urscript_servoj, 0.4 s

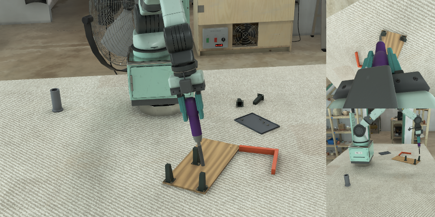R joints -10 44 -2 81 12 45 8, 598 85 245, 16 15 -98, -12 -98 -17, 35. Camera 1819 -6 840, -91 0 -42, 3 100 -4
servoj([-0.1684, 0.7672, -0.0378, 1.4129, 0.2089, 0.7902, 0.1409])
rq_move(160)

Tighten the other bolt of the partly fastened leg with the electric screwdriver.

servoj([-0.3091, 1.0037, -0.1210, 1.0397, 0.1166, 1.0869, 0.3245])
rq_move(187)
